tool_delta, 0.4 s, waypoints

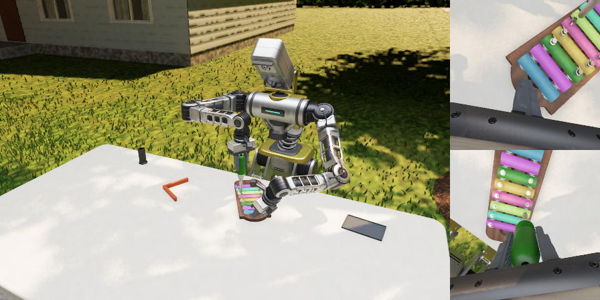R 58 678 1259, -1 100 0, -85 -1 -53, 36. L 108 805 1087, -37 85 38, 72 0 69, 0. Base. Camera 835, -1 43 90, 100 2 0

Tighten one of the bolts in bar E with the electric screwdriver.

R500500507501500500490 L498500503500500500500 B500500500
